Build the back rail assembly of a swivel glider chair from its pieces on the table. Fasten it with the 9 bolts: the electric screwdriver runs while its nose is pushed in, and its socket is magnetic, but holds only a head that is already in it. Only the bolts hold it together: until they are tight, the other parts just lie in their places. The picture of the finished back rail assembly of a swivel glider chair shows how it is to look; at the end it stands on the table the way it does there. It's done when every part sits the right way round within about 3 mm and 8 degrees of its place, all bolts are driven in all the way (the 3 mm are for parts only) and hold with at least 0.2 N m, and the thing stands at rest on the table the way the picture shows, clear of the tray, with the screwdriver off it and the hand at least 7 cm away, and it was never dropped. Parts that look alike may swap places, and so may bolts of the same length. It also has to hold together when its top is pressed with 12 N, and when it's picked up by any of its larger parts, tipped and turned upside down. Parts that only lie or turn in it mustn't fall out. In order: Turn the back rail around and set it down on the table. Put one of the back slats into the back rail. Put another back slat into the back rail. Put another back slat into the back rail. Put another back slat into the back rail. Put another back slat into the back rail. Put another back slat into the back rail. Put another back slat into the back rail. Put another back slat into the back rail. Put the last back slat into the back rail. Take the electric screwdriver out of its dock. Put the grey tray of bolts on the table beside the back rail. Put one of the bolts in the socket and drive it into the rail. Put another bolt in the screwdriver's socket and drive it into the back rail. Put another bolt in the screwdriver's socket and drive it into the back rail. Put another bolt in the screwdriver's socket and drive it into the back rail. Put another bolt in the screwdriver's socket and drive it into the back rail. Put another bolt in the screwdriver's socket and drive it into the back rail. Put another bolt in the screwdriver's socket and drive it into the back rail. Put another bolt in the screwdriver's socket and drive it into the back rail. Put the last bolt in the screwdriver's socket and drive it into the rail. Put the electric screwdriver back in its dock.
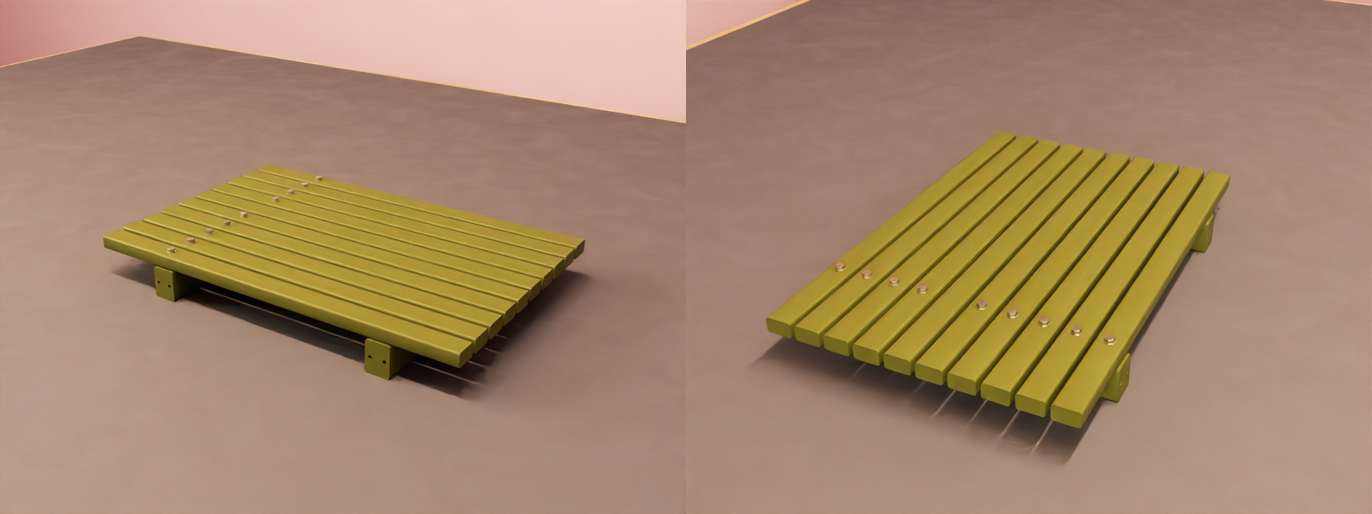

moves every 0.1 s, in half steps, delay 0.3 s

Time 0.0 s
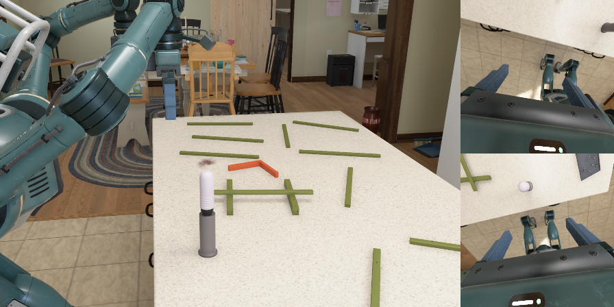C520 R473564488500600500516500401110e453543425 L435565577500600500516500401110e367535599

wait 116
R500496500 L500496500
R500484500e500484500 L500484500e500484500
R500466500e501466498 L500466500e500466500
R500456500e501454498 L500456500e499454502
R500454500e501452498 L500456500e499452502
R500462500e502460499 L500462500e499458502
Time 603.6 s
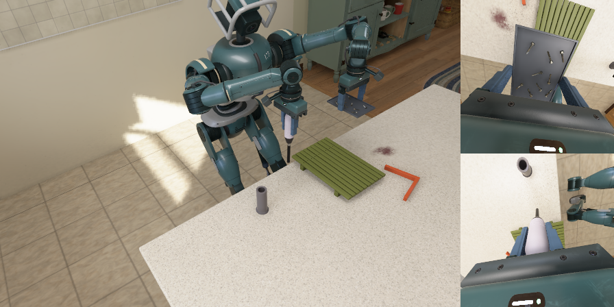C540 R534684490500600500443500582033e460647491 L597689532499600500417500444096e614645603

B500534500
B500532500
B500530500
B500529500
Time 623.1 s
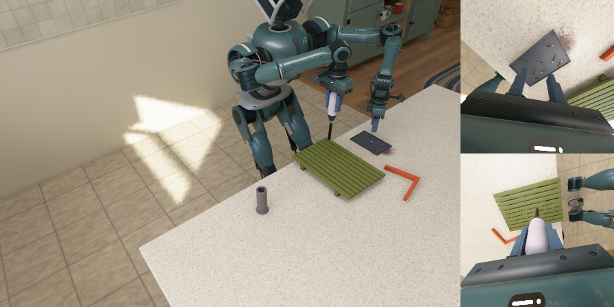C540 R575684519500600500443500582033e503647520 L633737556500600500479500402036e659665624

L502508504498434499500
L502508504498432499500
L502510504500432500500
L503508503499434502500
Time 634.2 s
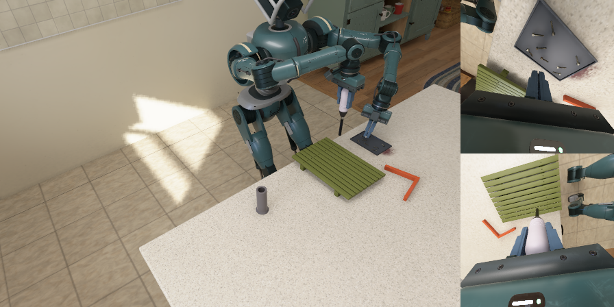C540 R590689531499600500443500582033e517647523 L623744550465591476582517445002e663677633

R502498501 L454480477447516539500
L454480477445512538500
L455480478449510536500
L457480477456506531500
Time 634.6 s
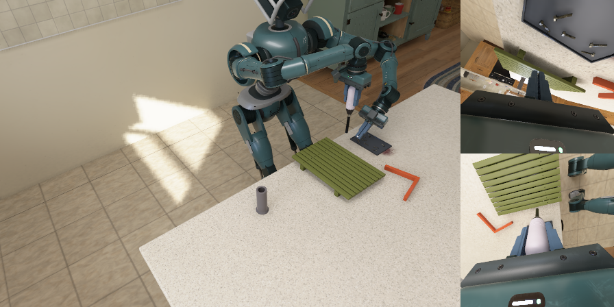C540 R597690536501600499443501582033e523648525 L612740545434561455566517427002e662693642

L460480477466504522500
L465480479480502512500
L476482485492500506500
L488488493497500503500
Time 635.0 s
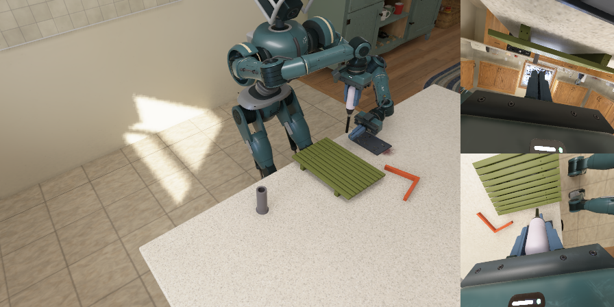C540 R597690536501600500443501582033e523648525 L602735539420522445557504418002e654712644

L496492499
L497496500
hold
hold
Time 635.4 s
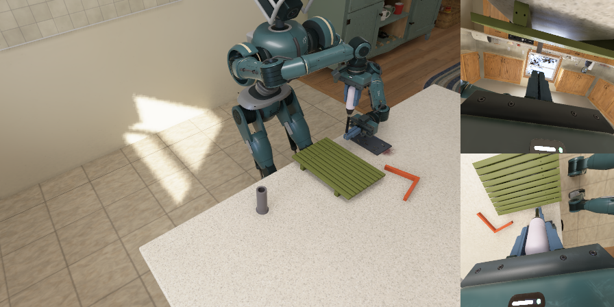C540 R597690536501600500443501582033e523648525 L597732536418511444557500418002e650716641

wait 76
L500498500
L501492498
L503490497
L503490497
L501492498e507488498
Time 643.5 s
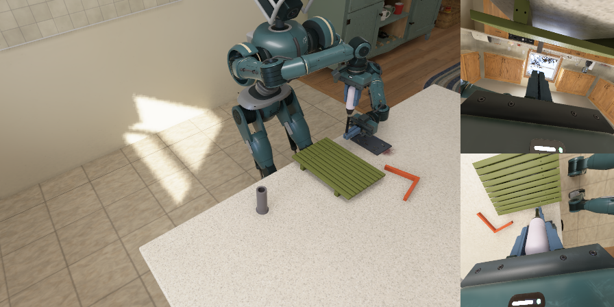C540 R597690536501600500443501582033e523648525 L596731536418511444557500418002e650716641

L500492500
L500494500
L500492500
L500490500
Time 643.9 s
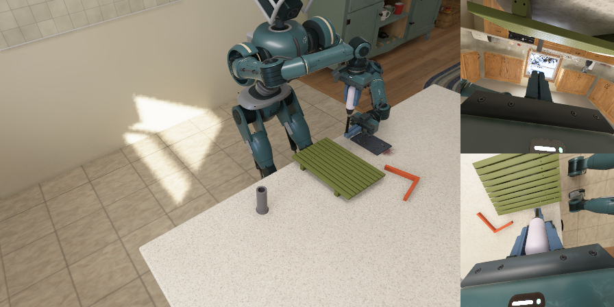C540 R597690536501600500443501582033e523648525 L597729535418511444557500418002e651714640

L500490500
R500500500 L500500500
R500500500
hold
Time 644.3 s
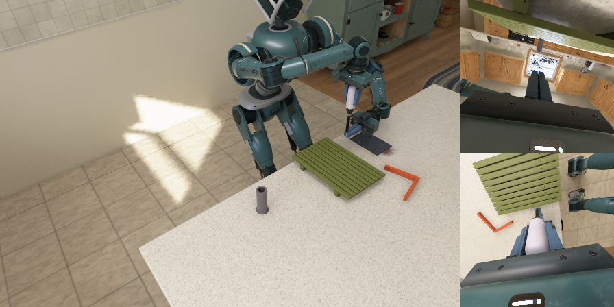C540 R597690536501600500443501582033e523647525 L597728535418512444557500418002e652713640

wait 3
L500498500
L500496500
L500492500
L500488500
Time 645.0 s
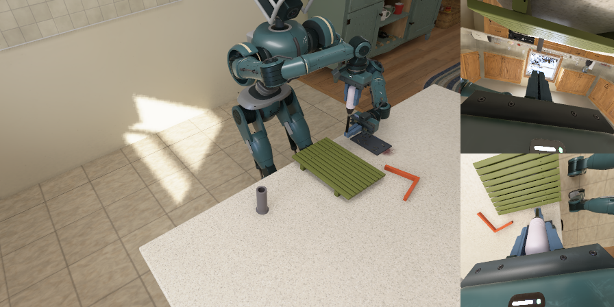C540 R597690536501600500443501582033e523647525 L597728535418511444557500418002e652714640

L500486500
L500486500
L498488499
hold
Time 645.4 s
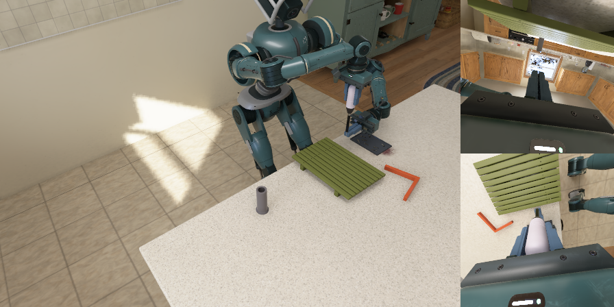C540 R597689536501600500443501582033e523647525 L597728535418512444557500418002e652713640

L500496500
L502502501
L500506500
L500504500
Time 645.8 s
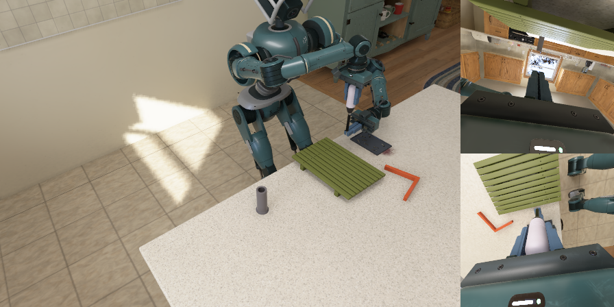C540 R597689536501600500443501582033e523647525 L597726535418512444557500418001e653712640

hold
hold
hold
hold
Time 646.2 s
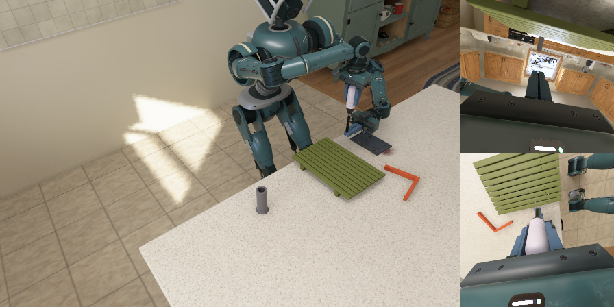C540 R597690536501600500443501582033e523647525 L597727535418511444557500418002e652713640

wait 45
L502500501500500500514
L502500501500500500510
hold
hold
L500500503
L509502508
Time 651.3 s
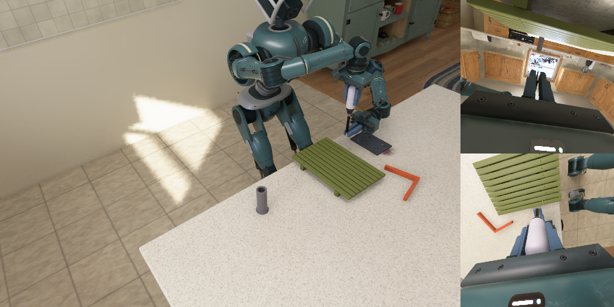C540 R597690536501600500443501582033e523648525 L597727535418511444557500418012e652713640

L520504514499500494500
R499500502 L529510519501502483500
R495504506 L533514523502506470503
R490514515 L536518522503508456500
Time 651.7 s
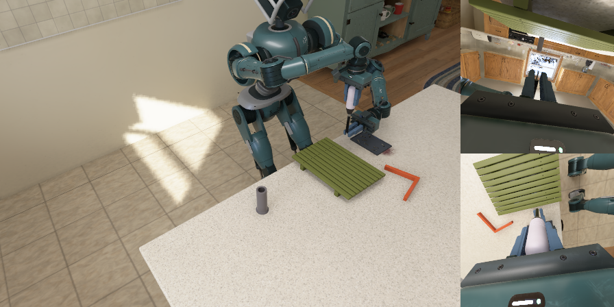C540 R597690536501600500443501582033e523647525 L598727536418511444557500418012e652713641

R483526527 L538522524505510444495
R475540539 L536524525506514437500
R471546544 L535524527507518435500
R476544535 L536520525507520438500
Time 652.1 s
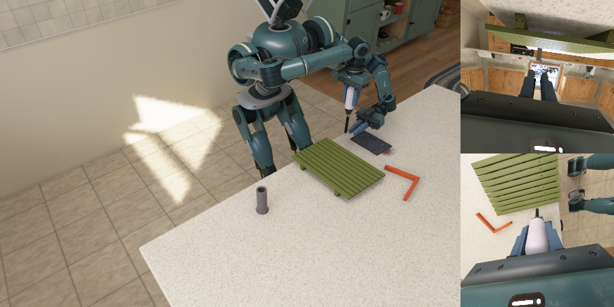C540 R596691537501600499443501582033e522648525 L605730541421530447552489416015e657705644

R485536524 L539520525512524439500
R493524512 L539520525513526441500
R497514503 L539518525516528443500e501450464
R498506499 L541516526519532443500
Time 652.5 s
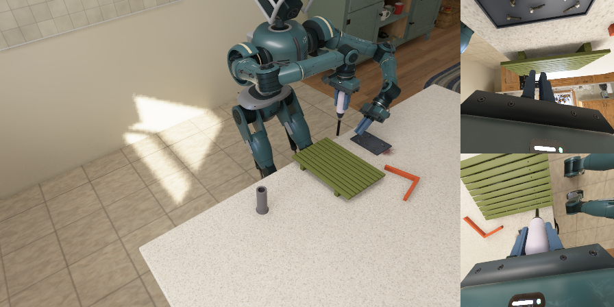C540 R590701546501600499443501582033e519652522 L613735546438567458531472409009e662692643

L541516526521532447500
L537516528523532451500
L535520527522530455500
L526526519517522467500
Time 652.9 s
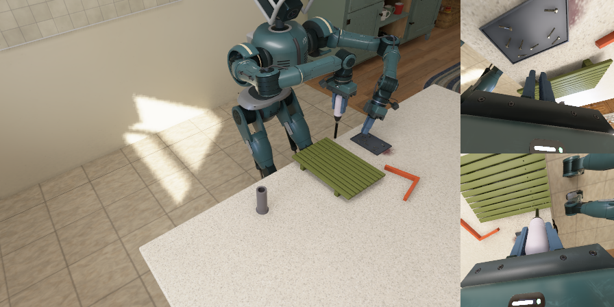C540 R589706547501600500443501582033e518654522 L622740552467592478498477403009e663681635

L517532511512514479500
L509530505
L503522503503502497500
hold
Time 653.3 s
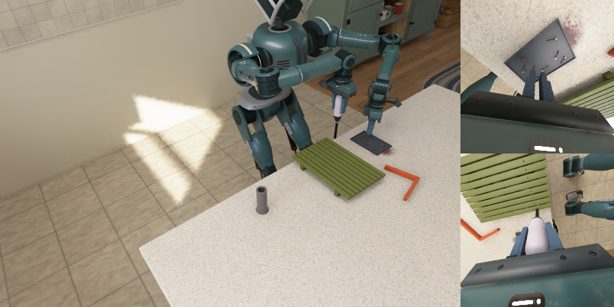C540 R589705547501600500443501582033e518654522 L629744557496600497473496404009e660676627

L497502500
hold
hold
hold
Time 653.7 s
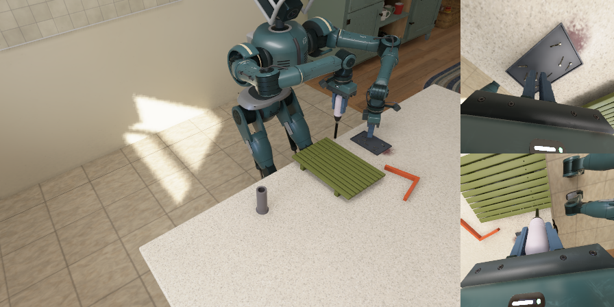C540 R589705547501600500443501582033e518654522 L631749558500600500470500405009e659678625

hold
hold
hold
hold
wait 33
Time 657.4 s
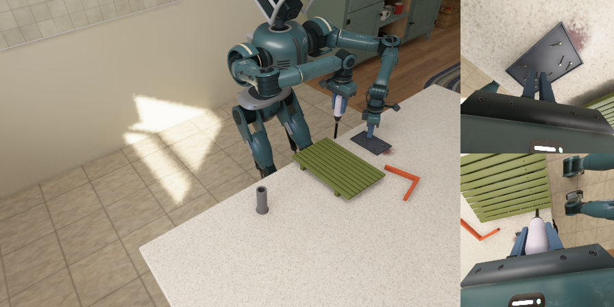C540 R589705547501600500443501582033e518654522 L630749558500600500470500405009e659678625

R503498500
R505502497
R507504495
R507506495
R505504497
R503504497
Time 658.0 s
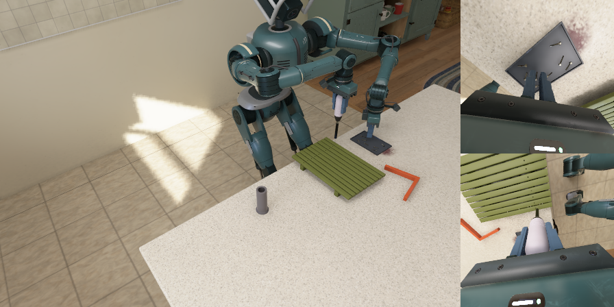C540 R590706547501600500443501582033e519654522 L630749558500600500470500405009e659678625

R501504498
R500506500
R502506501
R502506501
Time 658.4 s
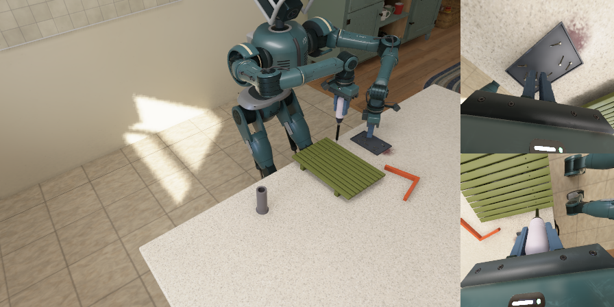C540 R591707546501600500443501582033e519655522 L630749558500600500470500405009e659678625

R500506500
R500498500
hold
hold
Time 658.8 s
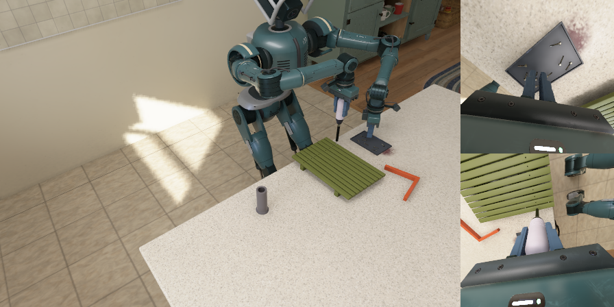C540 R591709546501600500443501582033e520656522 L630749558500600500470500405009e659678625

hold
hold
hold
hold
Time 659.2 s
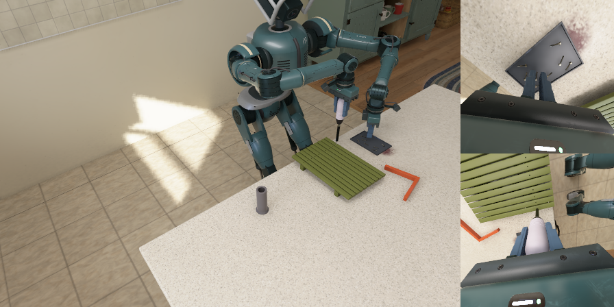C540 R591708546501600500443501582033e520656522 L630749558500600500470500405009e659678625

hold
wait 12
R497500500
R496500499
R497500497
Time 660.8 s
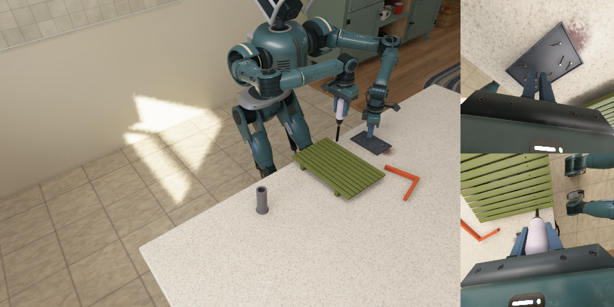C540 R591708546501600500443501582033e520656522 L630749558500600500470500405009e659678625

R497500497
hold
hold
R502500501
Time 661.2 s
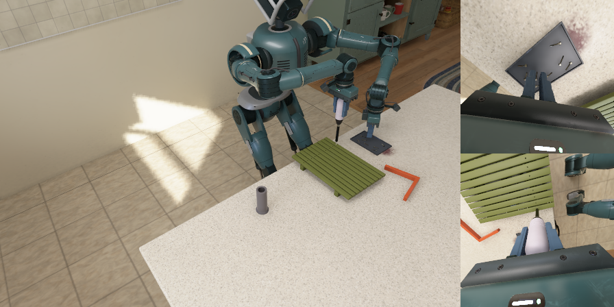C540 R591709546501600500443501582033e519656521 L630749558500600500470500405009e659678625

R503500503
R505500504
R505498504
R503498503
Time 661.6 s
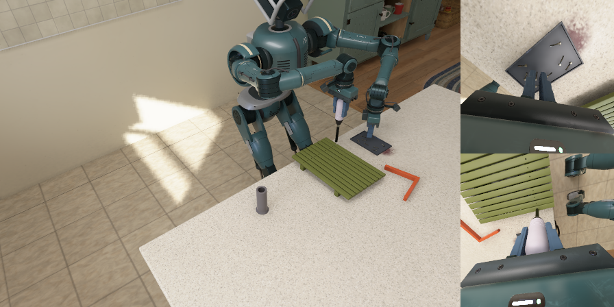C540 R591709546501600500443501582033e519656521 L630749558500600500470500405009e659678625

R502498501
R500500500
R498500499
hold
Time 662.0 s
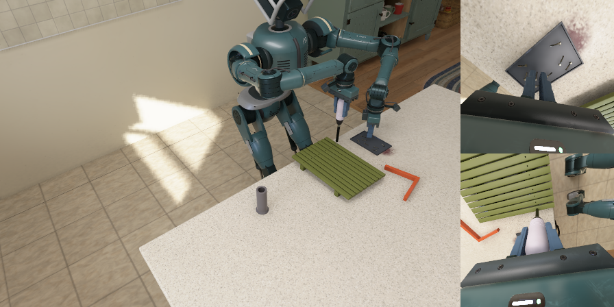C540 R591709546501600499443501582033e520656522 L630749558500600500470500405009e659678625

R497498500
R497498500
hold
hold
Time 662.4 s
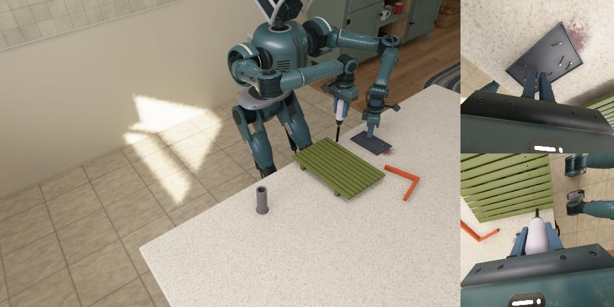C540 R591709546501600500443501582033e520656521 L630749558500600500470500405009e659678625

R500498500
Re504534495
hold
hold
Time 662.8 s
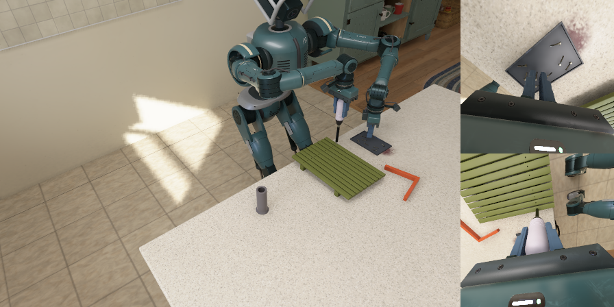C540 R591709546501600499443501582033e519656521 L630749558500600500470500405009e659678625

hold
hold
hold
hold
hold
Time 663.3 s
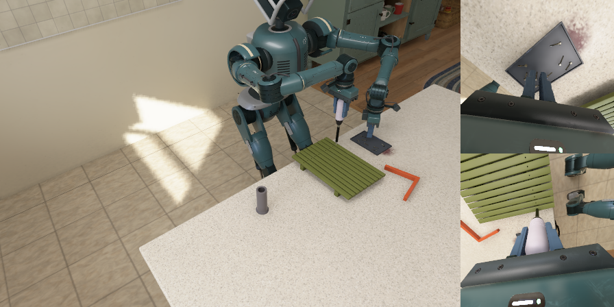C540 R591709546501600499443501582033e520661521 L630749558500600500470500405009e659678625

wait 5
R500500500
R500502500
R498500499
R497498500
R497500500
R500502500
R500504500
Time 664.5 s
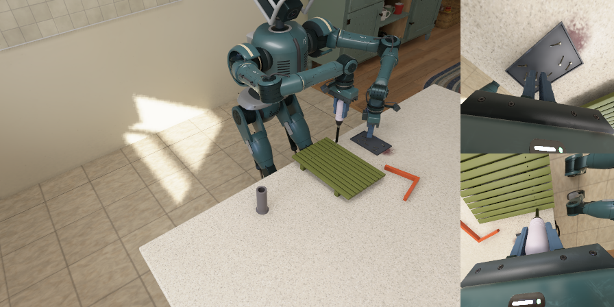C540 R591710546501600500443501582033e520661521 L630749558500600500470500405009e659678625

hold
R500502500
R500502500
R500504500
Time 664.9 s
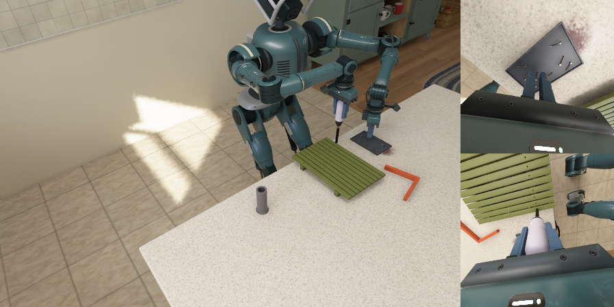C540 R591711546501600499443501582033e520661521 L630749558500600500470500405009e659678625

R500504500
R500498500
hold
hold
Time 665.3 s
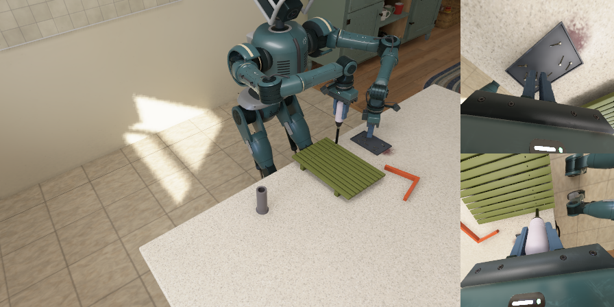C540 R591711546501600499443501582033e520662521 L630749558500600500470500405009e659678625

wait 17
R500500500
R502502501
R503502503
R503502503
R503502503
R503500503
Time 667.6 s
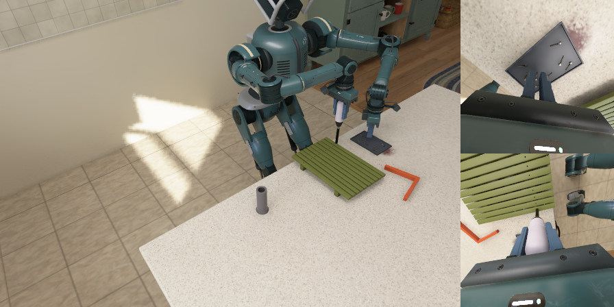C540 R591711546501600499443501582033e520662521 L630749558500600500470500405009e659678625

hold
R500500500
R498500499
R497500497
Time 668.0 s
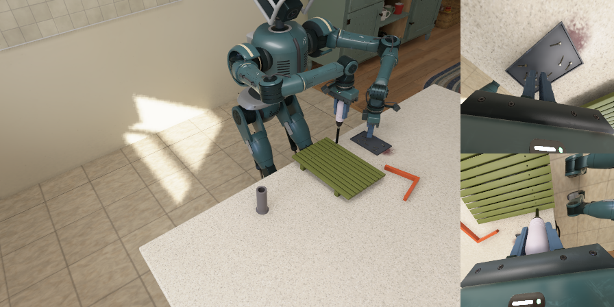C540 R591711546500600499443501582033e521662521 L630749558500600500470500405009e659678625

R496498499
R496500499
R497500497
R497500497
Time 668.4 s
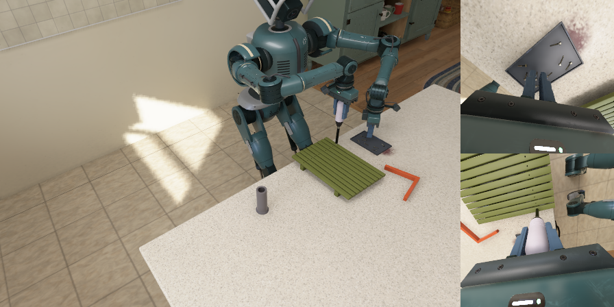C540 R591711546501600499443501582033e520662521 L630749558500600500470500405009e659678625

hold
hold
R502500501
hold
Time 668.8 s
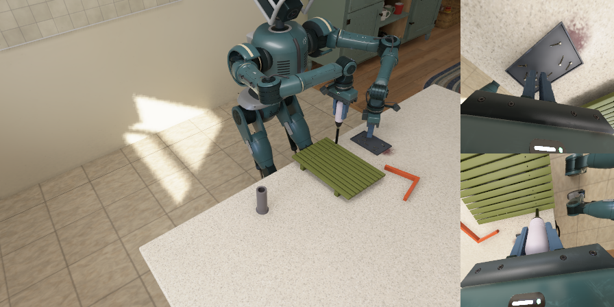C540 R591711545501600500443501582033e519662520 L630749558500600500470500405009e659678625

R502500501
hold
hold
hold
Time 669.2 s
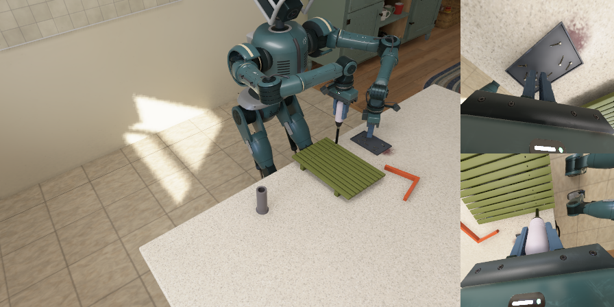C540 R591711546501600500443501582033e520662520 L630749558500600500470500405009e659678625

hold
Re504530498
hold
hold
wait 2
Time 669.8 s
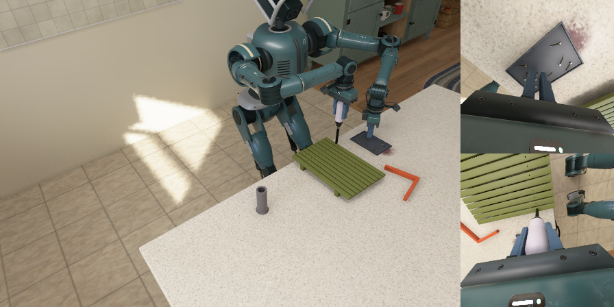C540 R591711546501600499443501582033e520664520 L630749558500600500470500405009e659678625

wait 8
R500498500
R497492500
R497490500
R498490499
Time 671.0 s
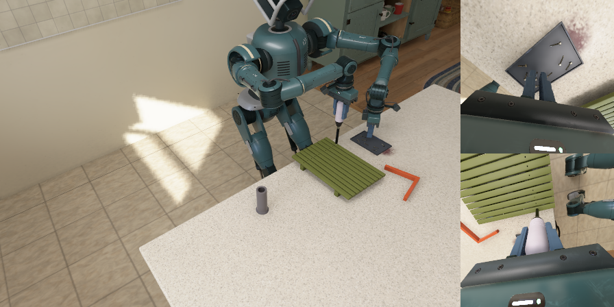C540 R591711546501600499443501582033e520666520 L630749558500600500470500405009e659678625

hold
hold
hold
hold
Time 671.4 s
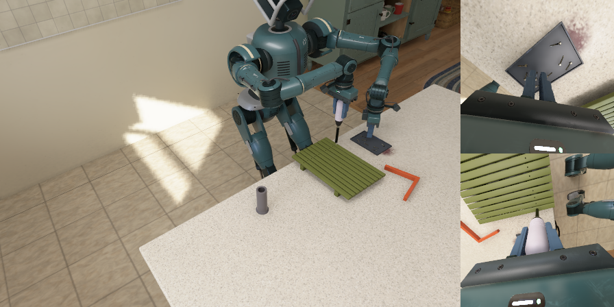C540 R590710546501600499443501582033e520665520 L630749558500600500470500405009e659678625

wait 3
R500500500
R500502500
R500502500
R500502500
R500504500
R500504500
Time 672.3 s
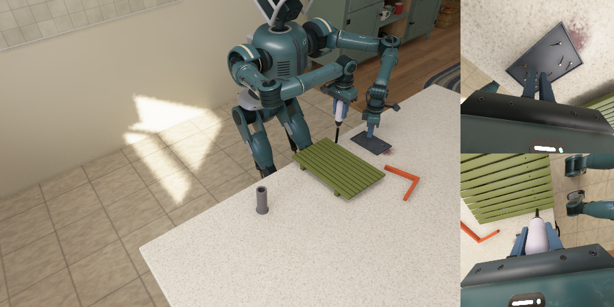C540 R591710545501600500443501582033e520665520 L630749558500600500470500405009e659678625

R500502500
R500498500
hold
hold
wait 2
